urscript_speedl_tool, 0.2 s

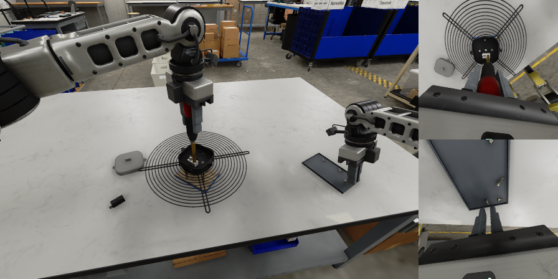R 443 450 351, 18 94 -30, 85 1 53, 11. L -43 260 372, 1 100 1, 64 0 -77, 35. Base. Head 0 40. Camera 1244, 0 64 77, 100 0 0

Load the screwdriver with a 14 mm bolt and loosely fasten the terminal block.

speedl(in_tool([0.000, 0.000, 0.000, 0.00, 0.00, 0.00]), a=5) # right
rq_move(230) # right
speedl(in_tool([-0.003, -0.002, -0.019, 0.00, 0.00, 0.00]), a=5) # left
rq_move(198) # left
set_base([0.000, 0.000, 0.00])
set_head([0.00, 0.00])
